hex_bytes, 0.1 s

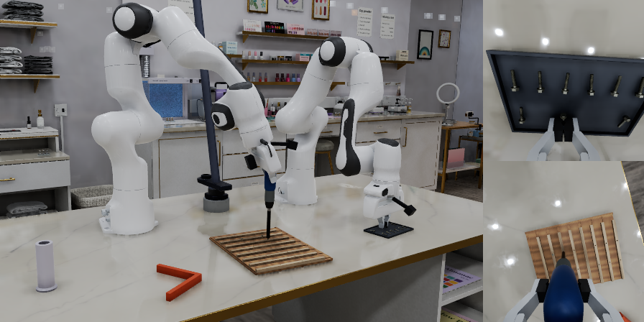R 88 296 1426, 33 94 9, 24 2 -97, 34. L 488 493 1613, 1 100 0, -73 0 -69, 2. Camera 509, 0 17 98, 100 -1 0

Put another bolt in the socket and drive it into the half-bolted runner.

7FC7FC800800800800FED800800800800800800F57
